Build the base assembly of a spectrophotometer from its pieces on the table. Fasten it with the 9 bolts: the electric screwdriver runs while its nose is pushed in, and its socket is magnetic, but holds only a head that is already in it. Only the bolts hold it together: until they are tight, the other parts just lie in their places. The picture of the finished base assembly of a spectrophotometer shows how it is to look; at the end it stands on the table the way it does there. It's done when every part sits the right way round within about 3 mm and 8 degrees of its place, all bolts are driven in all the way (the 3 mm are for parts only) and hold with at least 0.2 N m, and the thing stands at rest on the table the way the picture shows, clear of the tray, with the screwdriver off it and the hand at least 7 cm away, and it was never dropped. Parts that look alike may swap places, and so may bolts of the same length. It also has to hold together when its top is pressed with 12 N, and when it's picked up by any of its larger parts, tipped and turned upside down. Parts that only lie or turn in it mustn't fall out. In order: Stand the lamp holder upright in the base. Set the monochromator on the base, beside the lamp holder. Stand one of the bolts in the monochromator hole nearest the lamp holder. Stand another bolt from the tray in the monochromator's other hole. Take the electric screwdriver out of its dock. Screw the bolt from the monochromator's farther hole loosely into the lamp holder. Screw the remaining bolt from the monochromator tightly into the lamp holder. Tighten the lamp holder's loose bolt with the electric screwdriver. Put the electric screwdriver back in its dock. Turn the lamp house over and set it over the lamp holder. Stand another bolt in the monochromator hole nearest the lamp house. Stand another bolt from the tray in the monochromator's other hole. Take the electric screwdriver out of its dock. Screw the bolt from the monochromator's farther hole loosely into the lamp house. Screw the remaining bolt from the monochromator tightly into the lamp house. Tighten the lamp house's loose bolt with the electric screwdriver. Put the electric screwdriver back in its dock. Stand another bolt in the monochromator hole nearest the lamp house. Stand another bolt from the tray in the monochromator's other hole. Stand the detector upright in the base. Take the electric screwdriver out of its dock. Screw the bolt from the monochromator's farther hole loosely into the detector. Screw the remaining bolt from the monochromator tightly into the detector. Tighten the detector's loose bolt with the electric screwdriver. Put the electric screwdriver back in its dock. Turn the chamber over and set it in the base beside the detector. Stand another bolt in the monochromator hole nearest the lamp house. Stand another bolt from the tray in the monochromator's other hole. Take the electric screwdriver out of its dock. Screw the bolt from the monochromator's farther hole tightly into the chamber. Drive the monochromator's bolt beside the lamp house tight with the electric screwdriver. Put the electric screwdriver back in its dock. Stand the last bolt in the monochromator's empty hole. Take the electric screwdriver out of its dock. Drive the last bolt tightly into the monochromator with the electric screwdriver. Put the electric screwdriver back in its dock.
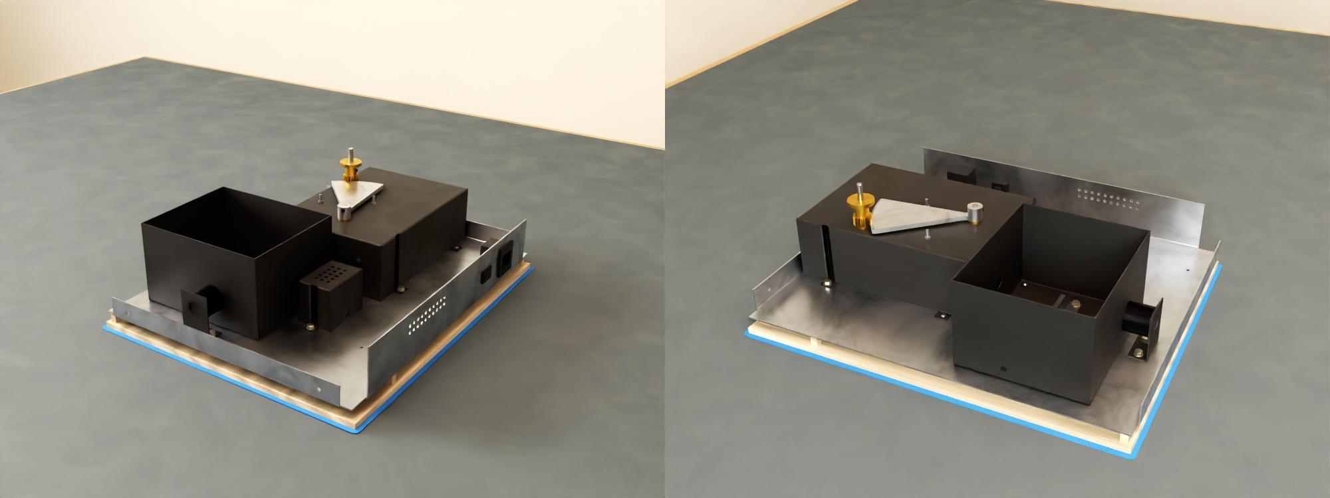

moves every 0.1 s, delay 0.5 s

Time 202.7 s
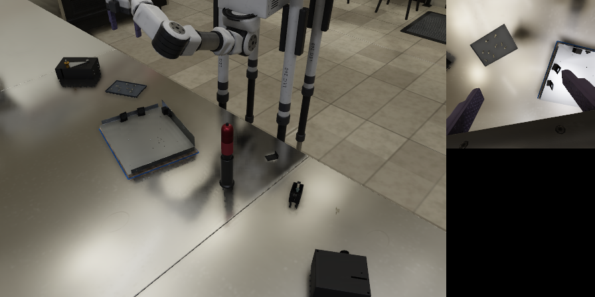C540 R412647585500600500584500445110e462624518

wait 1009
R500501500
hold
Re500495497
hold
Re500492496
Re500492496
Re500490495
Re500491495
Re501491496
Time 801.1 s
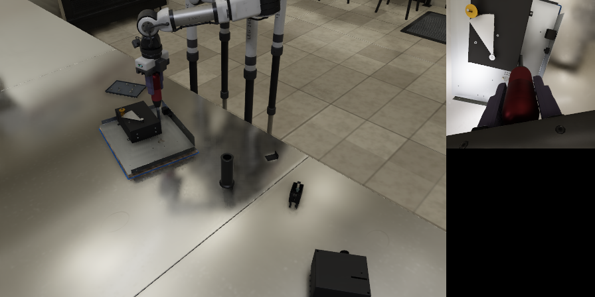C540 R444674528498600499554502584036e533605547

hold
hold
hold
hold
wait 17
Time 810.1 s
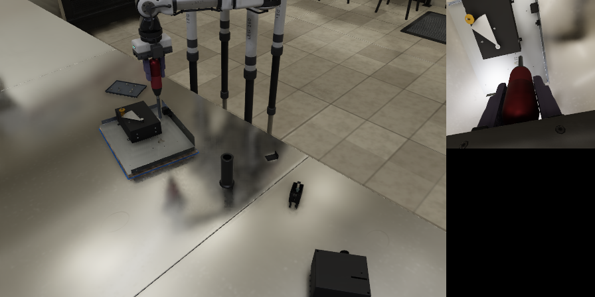C540 R447657518498600499588502548036e533600549

R500506499
hold
R500499500
hold
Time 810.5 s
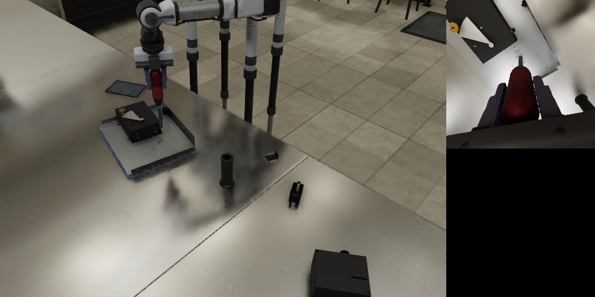C540 R449663511498600499599502516036e533606547

hold
hold
hold
hold
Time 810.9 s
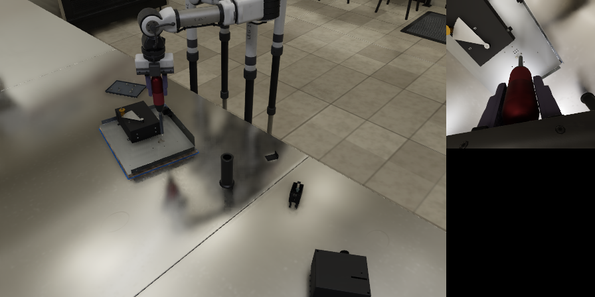C540 R449667510498600499599502513036e533608547

hold
hold
hold
hold
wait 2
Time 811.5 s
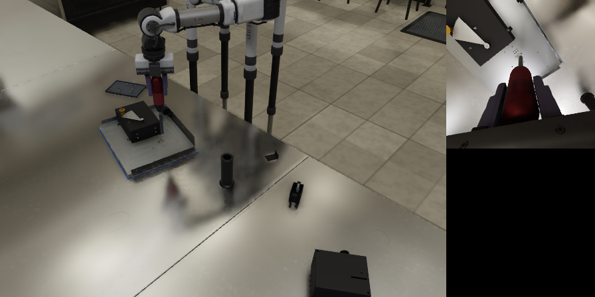C540 R449666510498600499599502513036e533608547

hold
hold
hold
hold
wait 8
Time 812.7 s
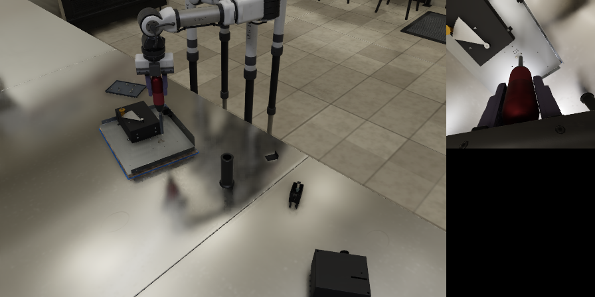C540 R449666510498600499599502513036e533608547

hold
hold
hold
hold
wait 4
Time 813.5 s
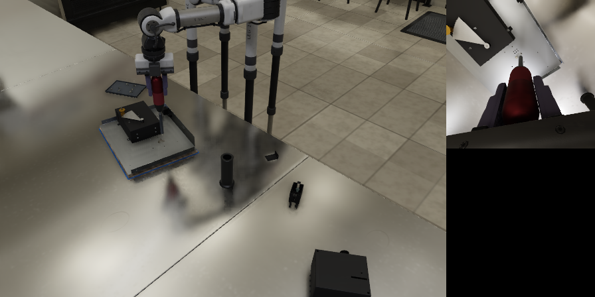C540 R449666510498600499599502513036e533608547

hold
hold
hold
hold
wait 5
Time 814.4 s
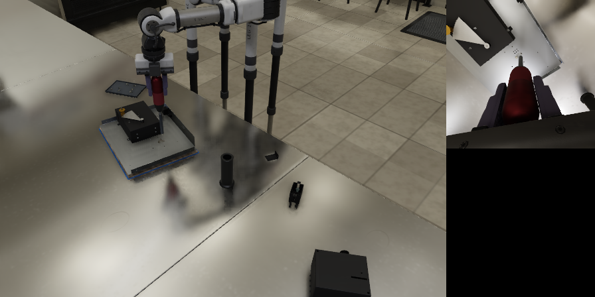C540 R449666510498600499599502513036e533608547

hold
hold
hold
hold
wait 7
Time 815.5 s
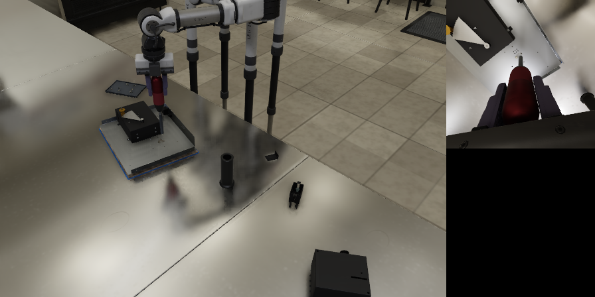C540 R449666510498600499599502513036e533608547

hold
hold
hold
hold
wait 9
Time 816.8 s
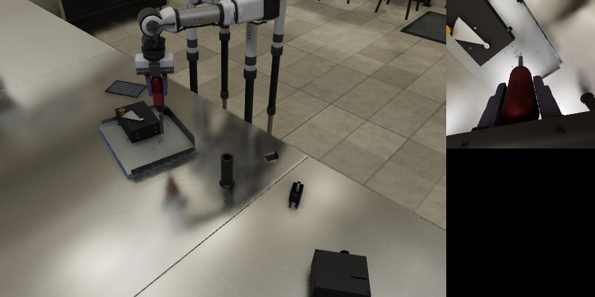C540 R449666510498600499599502513036e533608547

hold
hold
hold
hold
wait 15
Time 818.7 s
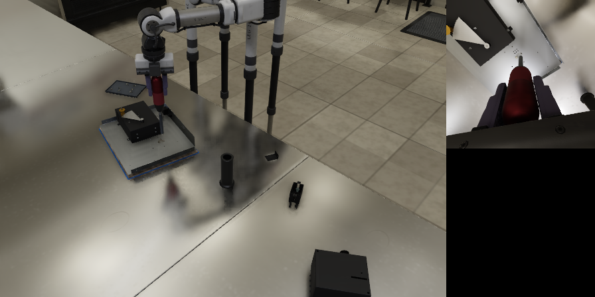C540 R449666510498600499599502513036e533608547

hold
hold
hold
hold
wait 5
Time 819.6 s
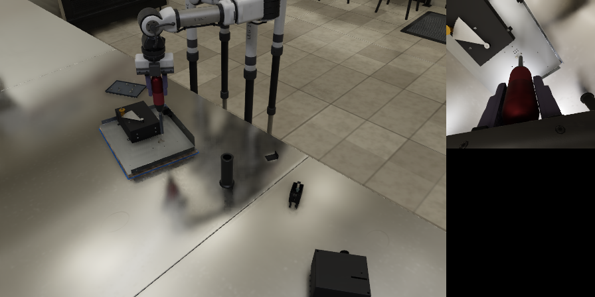C540 R449666510498600499599502513036e533608547

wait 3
R501499501
R502499501
R502499502
R502499503
R502499503500501499500
R502499503
hold
hold
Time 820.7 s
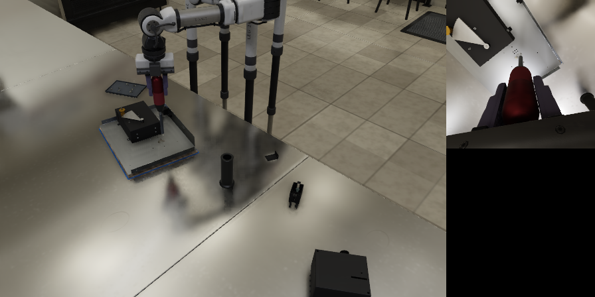C540 R449666510498600499599502513036e533608547

R501499500
hold
hold
hold
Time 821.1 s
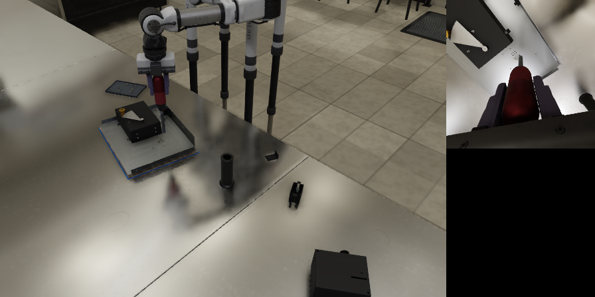C540 R450667512499600499599501512036e534608548

hold
hold
hold
hold
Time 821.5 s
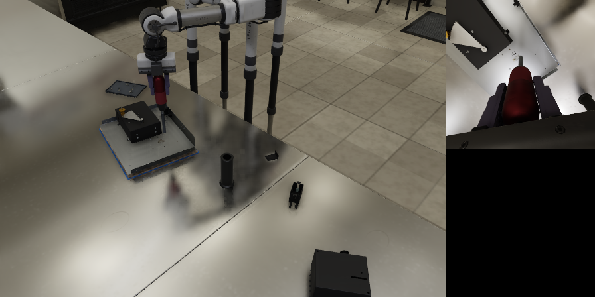C540 R450667512499600499599501512036e534608548

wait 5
R500501500
R500504500e500507500
R500507500
R500508500e500510500
R500508500
R500508501e500511500
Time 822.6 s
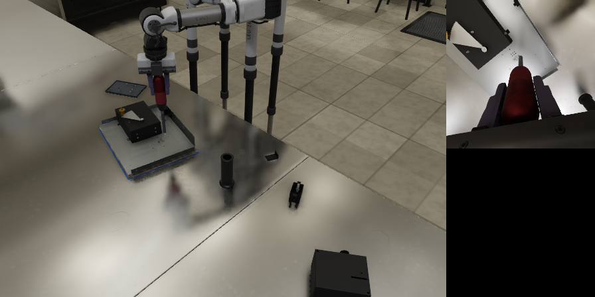C540 R450667512499600499599501512036e534608548

R500507500
R500506500
R500503500
R500499500
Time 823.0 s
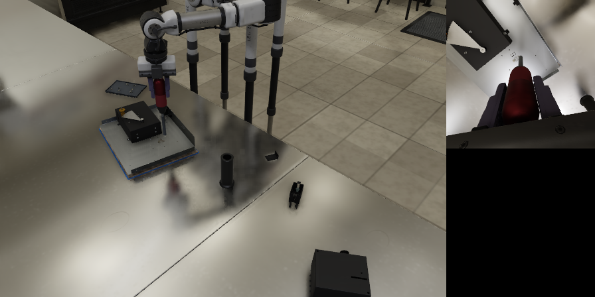C540 R450670511499600499599501512036e534611548

hold
R500499500
hold
hold
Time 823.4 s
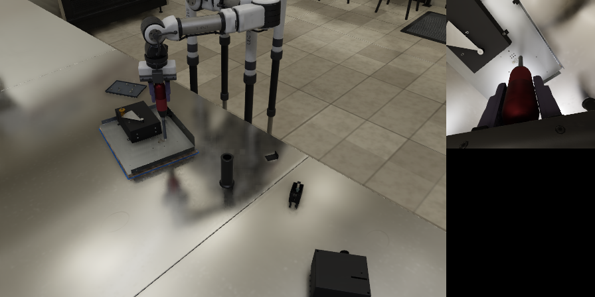C540 R450673512499600499599501512036e534615548

hold
hold
hold
hold
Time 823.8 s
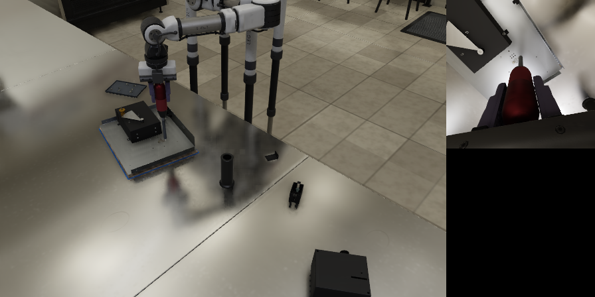C540 R450673512499600499599501512036e534615548

hold
hold
hold
hold
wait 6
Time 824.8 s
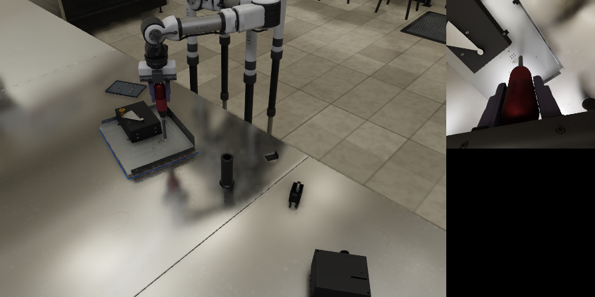C540 R450673512499600499599501512036e534615548

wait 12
R500497500
R500495500
R500494500
hold
hold
hold
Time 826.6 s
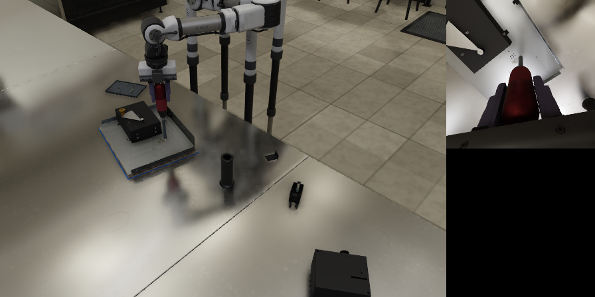C540 R450673512499600499599501512036e534615548

hold
hold
hold
hold
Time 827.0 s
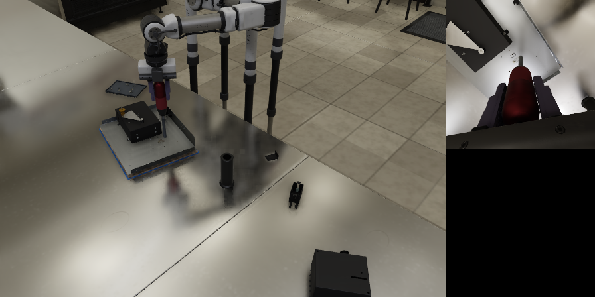C540 R450672512499600499599501512036e534614548

hold
hold
hold
hold
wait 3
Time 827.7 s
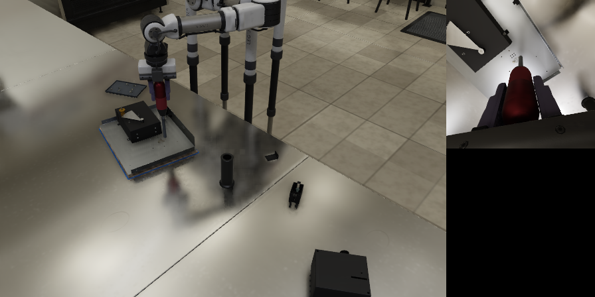C540 R450672512499600499599501512036e534614548

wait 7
R500499500
R499499499
R498499498
R497499498
R497499499
R497499499
R498499499
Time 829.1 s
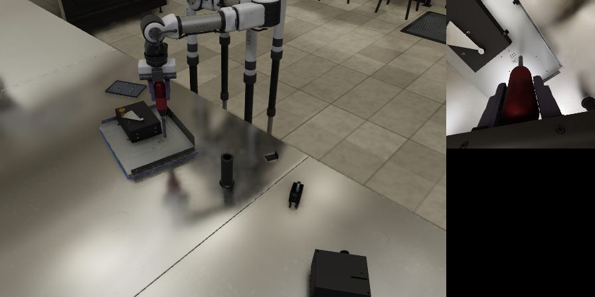C540 R450672511499600499599501512036e534614548

hold
hold
hold
hold
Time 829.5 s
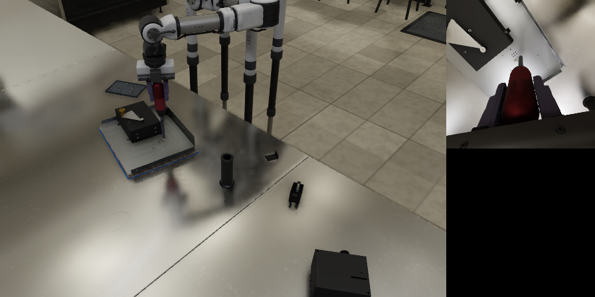C540 R449672511499600499599501512036e533614547

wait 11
R502499500500500501500
hold
hold
hold
hold
hold
hold
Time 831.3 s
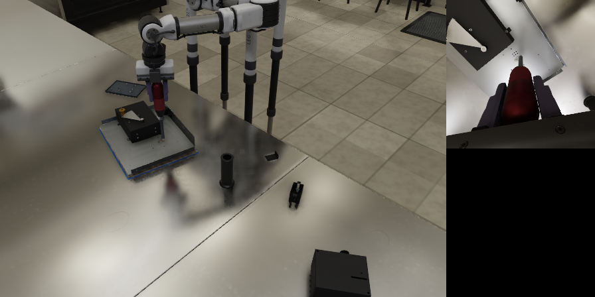C540 R449672510498600499599502512036e533614547

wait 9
R500501500
R500504500
R500505500e500507500
R500504501
R500502500
R500499500
hold
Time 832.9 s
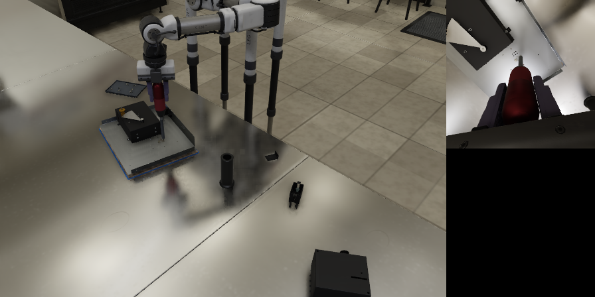C540 R449672510498600499599502512036e533614547

hold
hold
hold
hold
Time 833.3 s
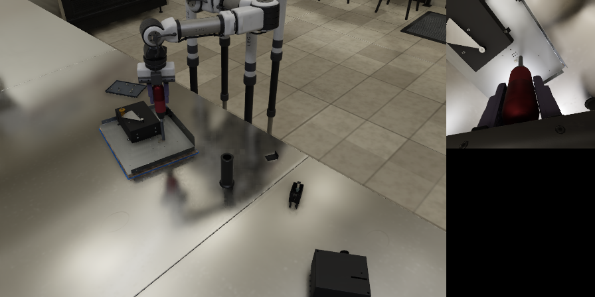C540 R449674510498600499599502512036e533616547

hold
hold
hold
hold
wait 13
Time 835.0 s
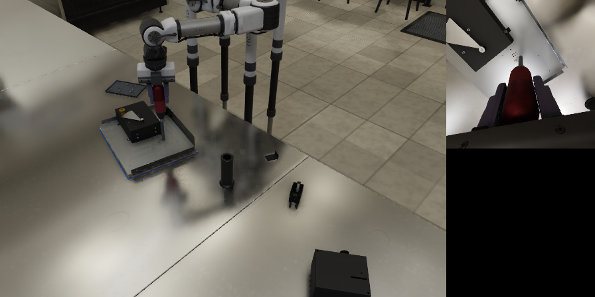C540 R449674510498600499599502512036e533616547

hold
hold
hold
hold
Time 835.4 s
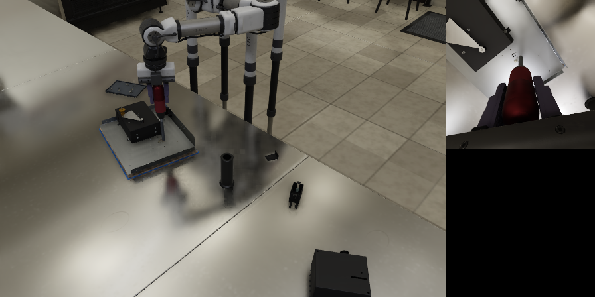C540 R449674510498600499599502512036e533616547

hold
hold
hold
hold
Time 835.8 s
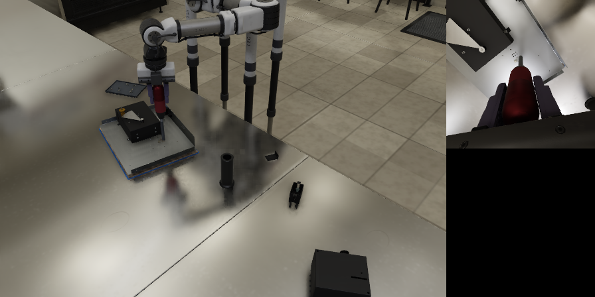C540 R449674510498600499599502512036e533616547

hold
hold
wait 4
R500500500
R500502500
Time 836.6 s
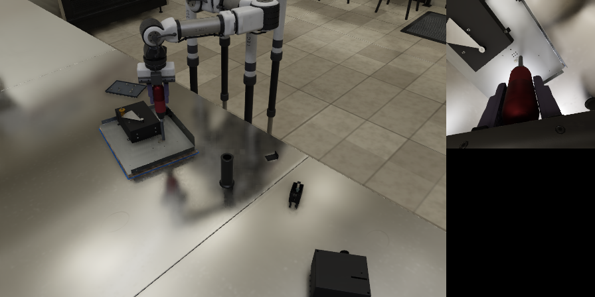C540 R449674510498600499599502512036e533616547

R500505500
R500505500
hold
R500503500
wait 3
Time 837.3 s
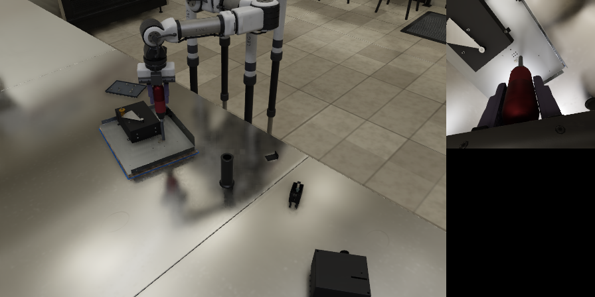C540 R449675510498600499599502512036e533617547

hold
hold
hold
hold
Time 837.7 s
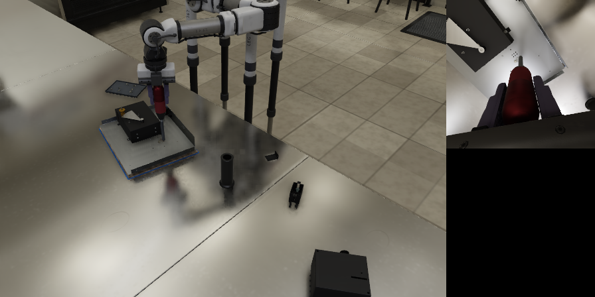C540 R449675510498600499599502512036e533617547

hold
hold
hold
hold
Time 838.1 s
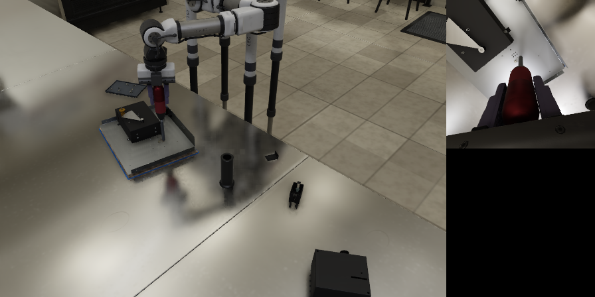C540 R449675510498600499599502512036e533617547

hold
hold
hold
hold
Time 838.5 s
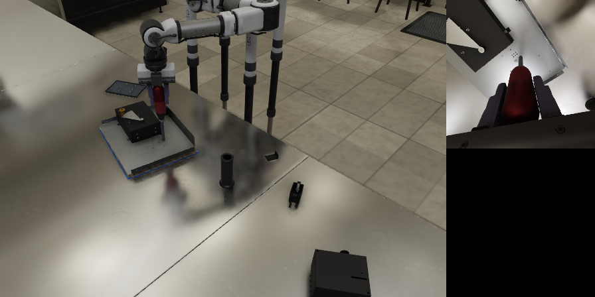C540 R449675510498600499599502512036e533617547

hold
hold
hold
hold
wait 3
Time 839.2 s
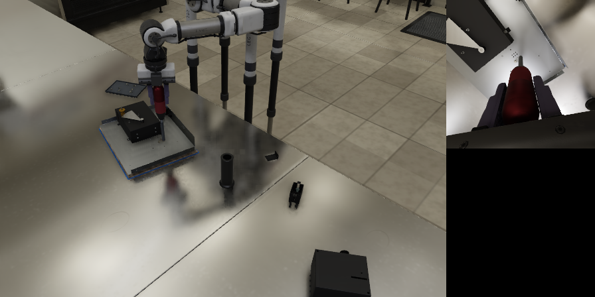C540 R449675510498600499599502512036e533617547

hold
hold
hold
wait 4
R500503500
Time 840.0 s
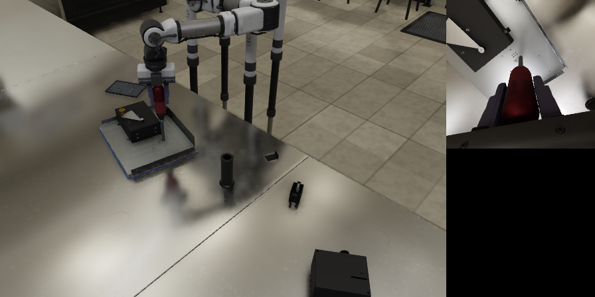C540 R449675510498600499599502512036e533617547

hold
hold
hold
hold
R500503500
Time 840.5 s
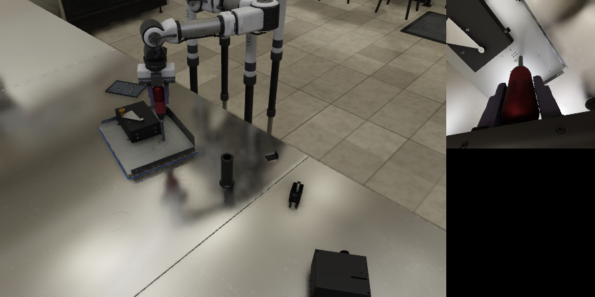C540 R449675510498600499599502512036e533617547

hold
hold
R500503500
R501503500
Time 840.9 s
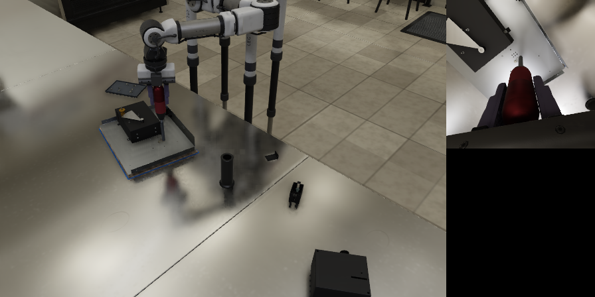C540 R449675510498600499599502512036e533617547

hold
R500499500
hold
hold
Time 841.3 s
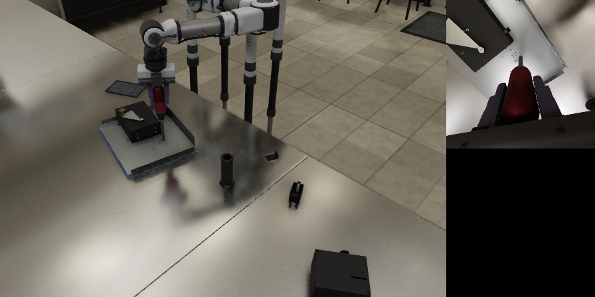C540 R449675510498600499599502512036e533617547

hold
hold
hold
hold
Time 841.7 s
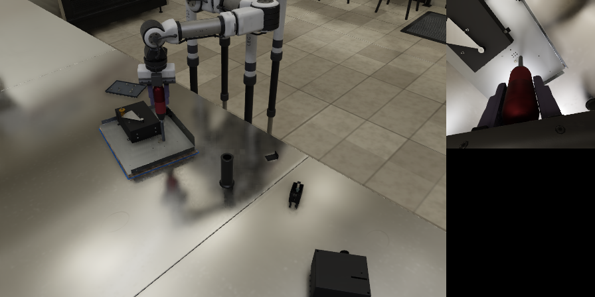C540 R449675510498600499599502512036e533617547

R500499500
R500497500
hold
hold
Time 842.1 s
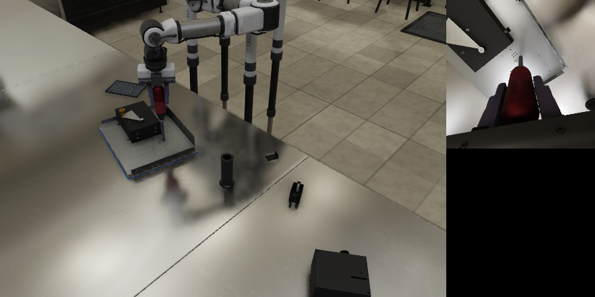C540 R449675510498600499599502512036e533617547

hold
hold
hold
hold
hold
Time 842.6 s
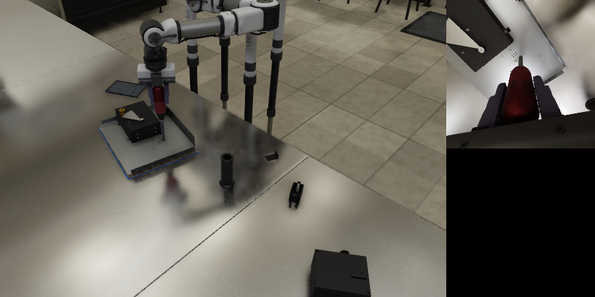C540 R449675510498600499599502512036e533617547

hold
hold
hold
hold
